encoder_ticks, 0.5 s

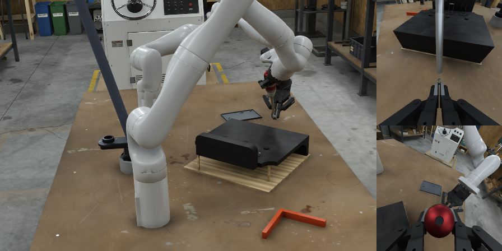R joints 20 39 -6 94 -72 52 -36, 492 129 237, -6 84 -54, 90 28 33, 37. L joints -38 78 -62 73 16 74 105, 539 238 72, -32 -69 -65, -91 42 0, 2. Camera 100 -1606 814, 5 92 -38, 100 -7 -4
2277,2490,1983,3115,1224,2644,1642,37,1615,2931,1339,2874,2231,2894,3246,2

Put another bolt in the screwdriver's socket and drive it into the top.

2276,2489,1983,3115,1223,2645,1643,27,1615,2921,1335,2883,2226,2891,3239,1
